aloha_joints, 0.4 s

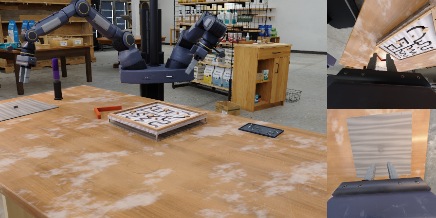R joints 48 40 -16 59 3 50 -11, 393 -727 135, 17 -20 -97, -75 -66 0, 34. L joints -3 70 11 29 2 88 -96, 655 52 200, -14 -53 -84, 97 -25 0, 26. Torso joints 505. Base. Camera 2066 -328 431, -95 18 -27, 18 98 0
[-0.051, 1.215, 0.200, 0.498, 0.037, 1.543, -1.675, 0.23, 0.834, 0.692, -0.277, 1.037, 0.047, 0.871, -0.194, 0.31, 0.505, 0.000, 0.000, 0.000]

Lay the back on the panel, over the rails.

[-0.051, 1.215, 0.200, 0.497, 0.037, 1.544, -1.674, 0.23, 0.848, 0.749, -0.271, 0.977, 0.054, 0.876, -0.195, 0.23, 0.505, 0.000, 0.000, 0.000]
